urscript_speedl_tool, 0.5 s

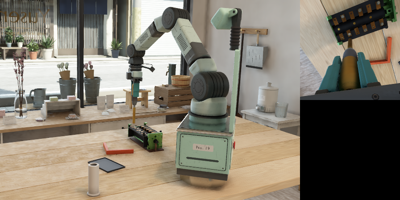R -66 364 1970, 0 100 0, 30 0 -95, 30. Camera 623, 1 20 98, 100 -3 0

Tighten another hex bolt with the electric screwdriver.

speedl(in_tool([-0.003, 0.000, 0.006, 0.00, 0.00, 0.05]), a=5)
rq_move(201)
